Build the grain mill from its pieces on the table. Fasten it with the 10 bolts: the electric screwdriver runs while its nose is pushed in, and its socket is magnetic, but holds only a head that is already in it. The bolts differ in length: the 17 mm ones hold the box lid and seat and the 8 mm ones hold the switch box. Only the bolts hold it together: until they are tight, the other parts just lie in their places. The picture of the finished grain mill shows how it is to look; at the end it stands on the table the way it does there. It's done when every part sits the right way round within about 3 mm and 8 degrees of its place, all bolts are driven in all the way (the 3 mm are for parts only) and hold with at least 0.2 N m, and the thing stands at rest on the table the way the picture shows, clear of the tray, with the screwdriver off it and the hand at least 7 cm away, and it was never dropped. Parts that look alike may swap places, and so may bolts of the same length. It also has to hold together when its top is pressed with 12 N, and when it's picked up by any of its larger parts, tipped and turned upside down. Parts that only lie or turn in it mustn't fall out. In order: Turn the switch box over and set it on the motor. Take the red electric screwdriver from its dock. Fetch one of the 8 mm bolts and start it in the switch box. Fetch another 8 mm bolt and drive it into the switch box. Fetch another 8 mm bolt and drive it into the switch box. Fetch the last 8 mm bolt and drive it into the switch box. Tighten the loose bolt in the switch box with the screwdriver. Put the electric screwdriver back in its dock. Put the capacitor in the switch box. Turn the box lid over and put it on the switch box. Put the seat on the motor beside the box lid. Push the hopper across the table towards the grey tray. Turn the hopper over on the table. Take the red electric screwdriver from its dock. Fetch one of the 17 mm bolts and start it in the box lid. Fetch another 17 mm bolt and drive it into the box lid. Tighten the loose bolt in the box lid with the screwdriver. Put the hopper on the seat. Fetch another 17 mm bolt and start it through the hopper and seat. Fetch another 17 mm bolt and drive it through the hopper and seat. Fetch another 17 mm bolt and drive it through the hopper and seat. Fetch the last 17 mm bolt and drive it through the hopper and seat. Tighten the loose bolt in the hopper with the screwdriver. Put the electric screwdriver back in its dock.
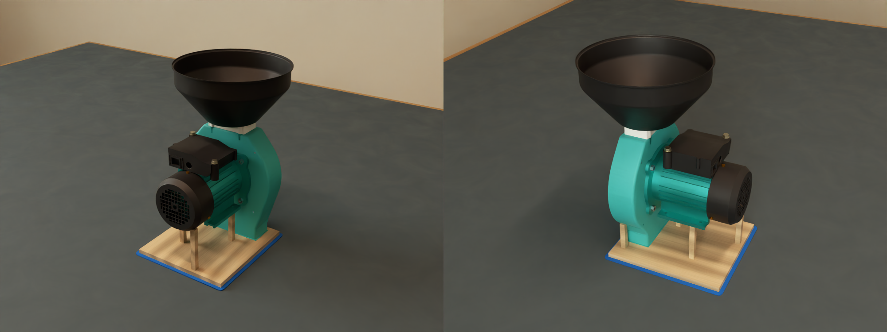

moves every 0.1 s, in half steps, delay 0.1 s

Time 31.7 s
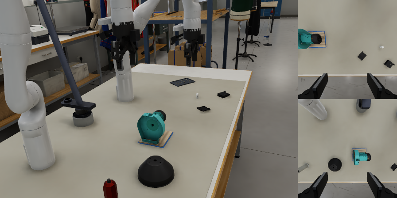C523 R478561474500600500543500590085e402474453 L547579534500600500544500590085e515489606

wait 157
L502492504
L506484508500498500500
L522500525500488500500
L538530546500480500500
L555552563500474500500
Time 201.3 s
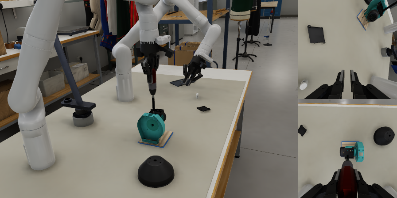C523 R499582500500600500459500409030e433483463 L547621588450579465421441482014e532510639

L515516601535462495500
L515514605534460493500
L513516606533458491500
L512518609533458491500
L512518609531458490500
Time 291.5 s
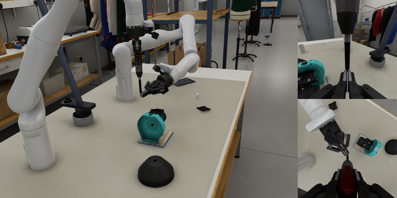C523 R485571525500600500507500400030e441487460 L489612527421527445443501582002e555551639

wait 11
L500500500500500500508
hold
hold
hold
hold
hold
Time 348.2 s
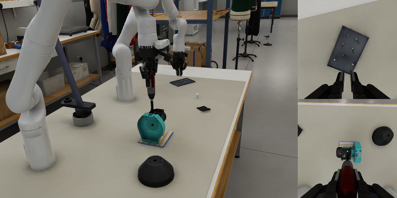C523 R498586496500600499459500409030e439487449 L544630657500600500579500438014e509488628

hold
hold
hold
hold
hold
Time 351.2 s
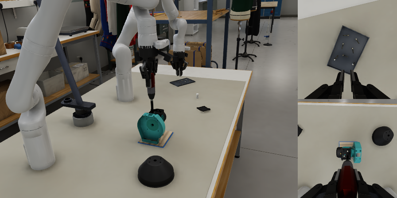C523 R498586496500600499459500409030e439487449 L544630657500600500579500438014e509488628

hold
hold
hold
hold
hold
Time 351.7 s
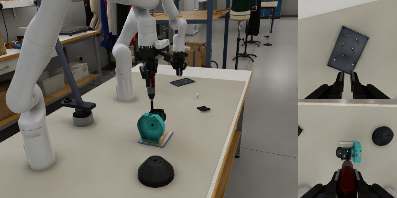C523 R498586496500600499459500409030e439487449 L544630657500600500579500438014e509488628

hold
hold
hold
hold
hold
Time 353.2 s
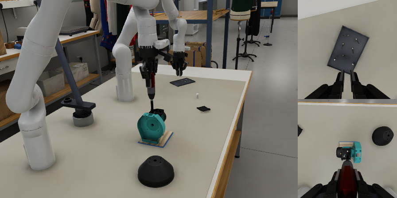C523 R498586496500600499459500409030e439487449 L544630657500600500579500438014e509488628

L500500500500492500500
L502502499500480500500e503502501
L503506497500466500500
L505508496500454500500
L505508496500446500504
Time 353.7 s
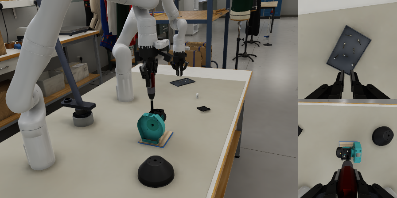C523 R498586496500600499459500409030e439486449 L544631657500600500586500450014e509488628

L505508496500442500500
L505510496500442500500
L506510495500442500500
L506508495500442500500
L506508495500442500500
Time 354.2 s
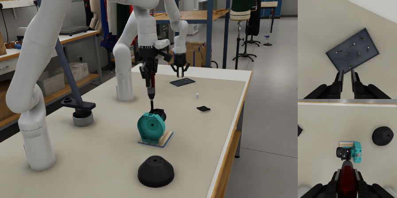C523 R498586497500600499459499409030e439486449 L546633655500600500600500500018e515491623

L507510497500444500500
L507512497500450500500
L506512499500462500500
L502518499501480502500
L502516499500494500500
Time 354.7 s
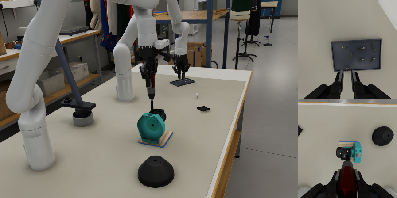C523 R498586496500600499459500409030e439486449 L549636655500600500588500547018e521494618

hold
hold
L499502498
hold
L500500500
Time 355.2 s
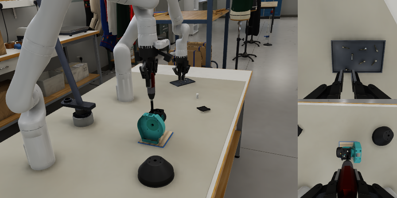C523 R498586496500600499459500409030e439486449 L549638654500600500588500548018e522495618

hold
hold
hold
hold
hold
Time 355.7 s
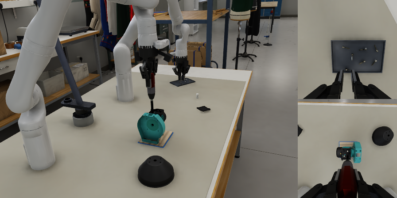C523 R498586496500600499459500409030e439486449 L549638654500600500588500548018e522495618

hold
hold
hold
hold
hold
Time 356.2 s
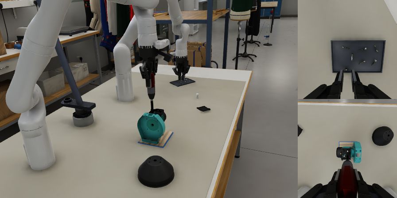C523 R498586496500600499459500409030e439486449 L549638654500600500588500548018e522495618

hold
hold
hold
hold
hold
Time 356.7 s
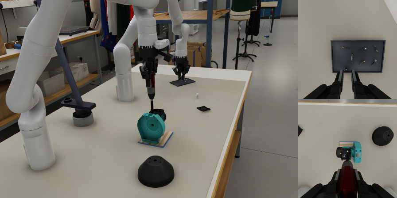C523 R498586496500600499459500409030e439486449 L549638654500600500588500548018e522495618

hold
hold
hold
hold
hold
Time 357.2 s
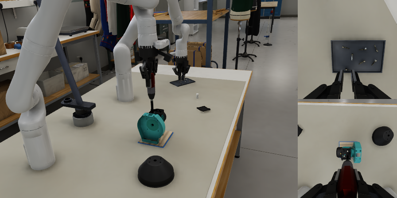C523 R498586496500600499459500409030e439486449 L549638654500600500588500548018e522495618

hold
hold
hold
hold
hold
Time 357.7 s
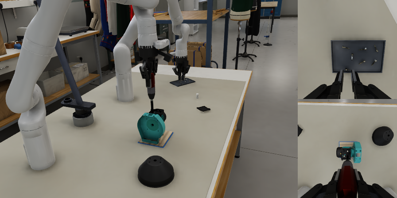C523 R498586496500600499459500409030e439486449 L549638654500600500588500548018e522495618

hold
hold
L500502500
L500514500
L500524500
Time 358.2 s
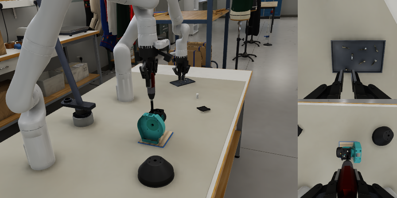C523 R498586496500600499459500409030e439486449 L549638654500600500588500548018e522495618

L499528498
L502522499
L499518498
L501512502
L499508503
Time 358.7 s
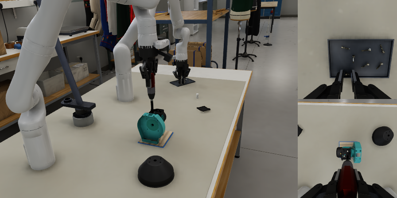C523 R498586496500600499459500409030e439486449 L549644654500600499588500548018e525498621

hold
hold
hold
hold
hold
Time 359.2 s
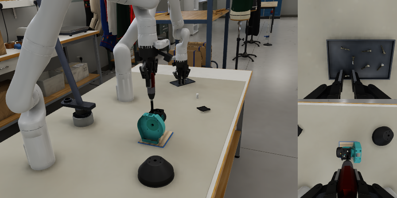C523 R498586496500600499459500409030e439486449 L549645654500600500588500548018e526499621

hold
hold
hold
hold
hold
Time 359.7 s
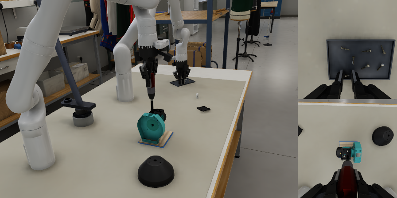C523 R498586496500600499459500409030e439486449 L549645654500600500588500548018e526499621

hold
hold
hold
hold
hold
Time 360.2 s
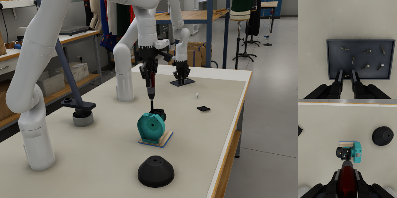C523 R498586496500600499459500409030e439486449 L549645654500600500588500548018e526499621

hold
L500502500500500500491
L500502500500500500491
L500502500500500500491
L500502500500500500483
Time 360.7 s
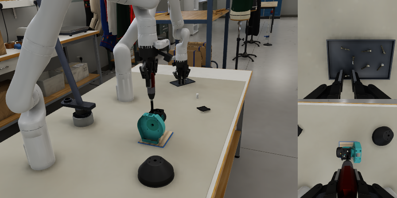C523 R498586496500600499459500409030e439486449 L549645654500600500588500548017e526499621

hold
hold
hold
hold
hold
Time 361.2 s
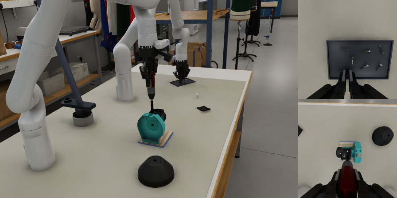C523 R498586496500600499459500409030e439486449 L549644655501600500588500548005e525498621

hold
hold
hold
L498504496
L498498496
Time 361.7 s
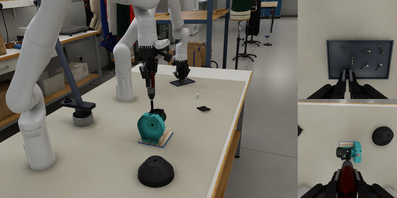C523 R498586496500600499459500409030e439486449 L549644655501600500588500548005e525498621

L498488496501502502500
L495484502500516500500
L490488507500532500500
L481496511498544501500
L481498511500550500500
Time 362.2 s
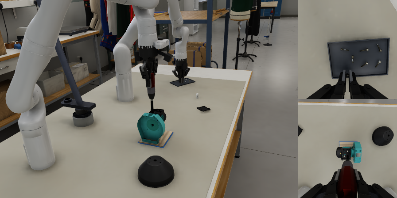C523 R498586496500600499459500409030e439486449 L547642655500600500593500537005e523496622

L482500513499548498500
L484502507499540498500
L490504507500526500500
L495510502500514500500
L497514503
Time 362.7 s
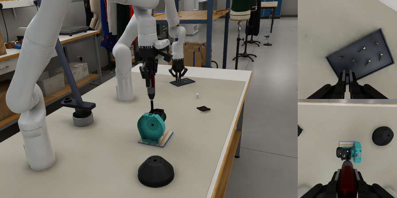C523 R498586496500600499459500409030e439486449 L543642657500600499600500500005e519495629

L498514501500502500514
L500508500500500500513
L502506499500500500500
hold
hold
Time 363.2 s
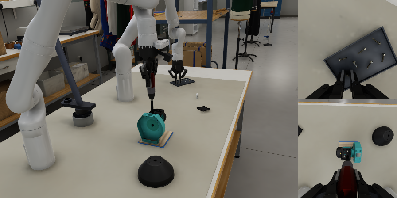C523 R498586496500600499459500409030e439486449 L542645657500600499600500498020e520496631

hold
hold
hold
L500500500
L500488500
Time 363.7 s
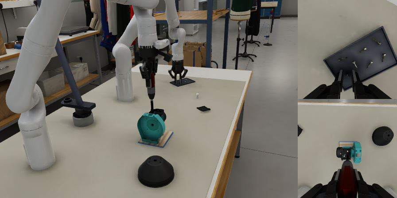C523 R498586496500600499459500409030e439486449 L542645657500600499600500498019e520496631

L500472500
L503462501
L501466502
L500478500
hold
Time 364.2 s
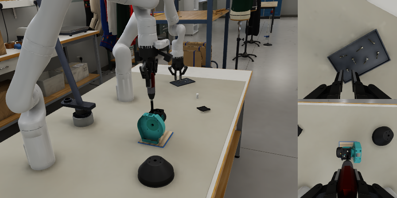C523 R498586497500600499459500409030e439487449 L542638658500600499600500498019e516492627

hold
hold
hold
hold
hold
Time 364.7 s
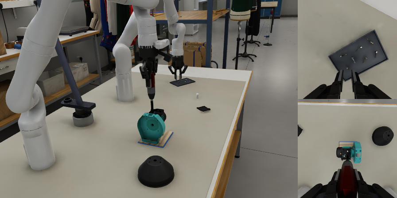C523 R498586496500600499459500409030e439486449 L543637657500600499600500498019e515492627

hold
hold
hold
hold
hold
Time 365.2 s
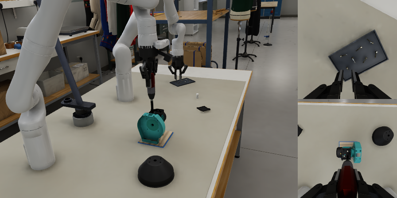C523 R498586496500600499459500409030e439486449 L543637657500600499600500498019e515492627

hold
hold
hold
hold
hold
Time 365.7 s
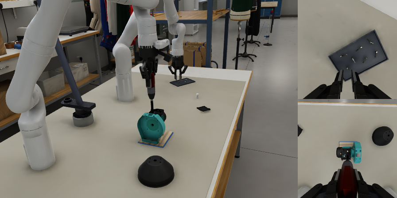C523 R498586496500600499459500409030e439486449 L543637657500600499600500498019e515492627

hold
hold
hold
hold
hold
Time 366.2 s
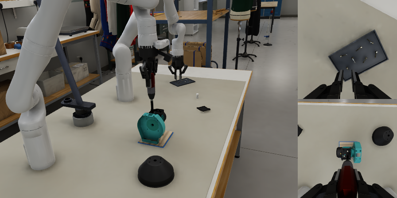C523 R498586496500600499459500409030e439486449 L543637657500600499600500498019e515492627

hold
hold
hold
hold
hold
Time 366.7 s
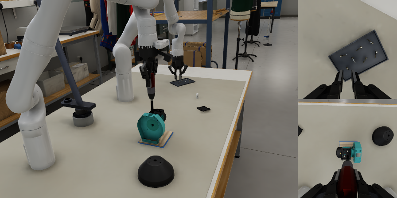C523 R498586496500600499459500409030e439486449 L543637657500600499600500498019e515492627

hold
hold
hold
hold
hold
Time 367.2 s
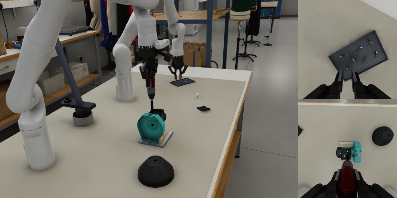C523 R498586496500600499459500409030e439486449 L543637657500600499600500498019e515492627

hold
hold
hold
hold
hold
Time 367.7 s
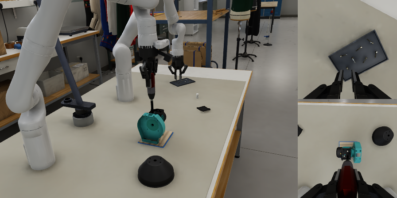C523 R498586496500600499459500409030e439486449 L543637657500600499600500498019e515492627

hold
hold
hold
hold
hold
